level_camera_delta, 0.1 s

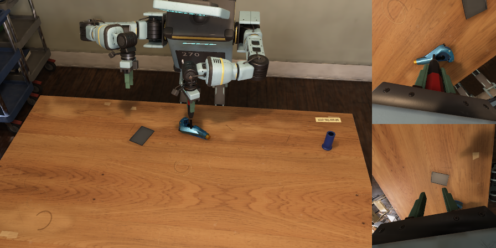R -302 1125 1459, -4 94 -34, 14 34 93, 40. L -15 1222 1394, 0 100 -1, -40 1 92, 28. Base. Camera 2157, -2 69 72, 100 3 0

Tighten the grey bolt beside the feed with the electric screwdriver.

R500500500 L500505501501500499473
